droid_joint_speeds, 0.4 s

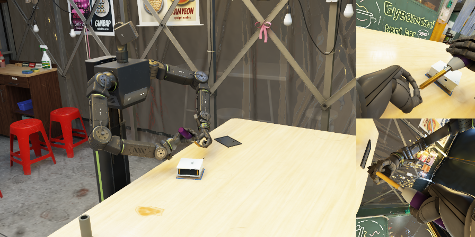R joints 35 41 -74 95 -134 -38 124, 517 -24 156, 90 43 -4, -32 72 62, 0, tips 13 37 101, 18 42 104, 5 38 101, -10 40 102, -23 39 90. L joints 68 48 -110 99 3 -3 138, 484 63 61, -17 -79 -59, -98 12 13, 0, tips 15 -34 90, 16 -45 91, 6 -37 54, -8 -36 48, -18 -35 44. Torso joints 726. Base. Camera 1445 -1531 837, -54 78 -31, 83 55 -5

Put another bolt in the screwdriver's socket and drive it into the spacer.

[0.00, 0.00, 0.00, 0.00, 0.00, 0.00, 0.00, 0.99, 0.000, 0.000, 0.000, 0.000, 0.000, 0.000, 0.000, 0.000, 0.000, 0.000, 0.000, 0.000, 0.000, 0.000, 0.000, 0.01, 0.00, 0.00, 0.01, 0.00, -0.01, 0.00, 1.00, 0.000, 0.000, 0.000, 0.000, 0.000, 0.000, 0.000, 0.000, 0.000, 0.000, 0.000, 0.000, 0.000, 0.000, 0.000, 0.000, 0.000, 0.000, 0.000]
